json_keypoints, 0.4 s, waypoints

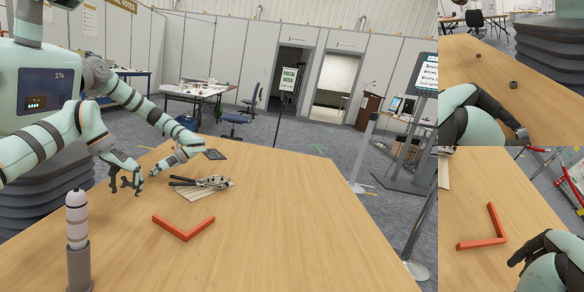R 443 -118 123, -1 0 -100, 98 18 -1, 29, tips 13 11 105, 12 68 106, 5 36 62. L 365 197 21, -65 11 -75, 17 99 0, 6, tips 13 -25 105, 13 -50 106, 6 -37 56. Base. Camera 746 -626 449, -16 94 -30, 97 21 14
{"right": {"points": [444.0, -118.5, 242.8, 419.3, -122.6, 123.0, 467.3, -114.0, 122.7], "thumb": [12.9, 10.8, 104.7], "index": [12.5, 67.9, 105.6], "middle": [5.5, 36.5, 61.9]}, "left": {"points": [443.0, 184.7, 111.7, 367.4, 210.0, 21.1, 363.2, 184.8, 21.2], "thumb": [13.2, -25.3, 104.5], "index": [13.4, -50.0, 105.9], "middle": [5.5, -37.0, 55.5]}, "base": [0.0, 0.0, 0.000]}

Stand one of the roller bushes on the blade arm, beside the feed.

{"right": {"points": [444.0, -118.5, 242.9, 419.3, -122.5, 123.0, 467.2, -113.9, 122.7], "thumb": [12.9, 10.9, 104.7], "index": [12.4, 68.0, 105.6], "middle": [4.7, 37.1, 62.0]}, "left": {"points": [448.3, 183.3, 99.5, 366.5, 207.1, 14.4, 363.2, 187.3, 14.4], "thumb": [13.8, -30.2, 103.0], "index": [14.2, -44.0, 103.6], "middle": [5.5, -36.9, 56.2]}, "base": [0.0, -0.1, 0.000]}
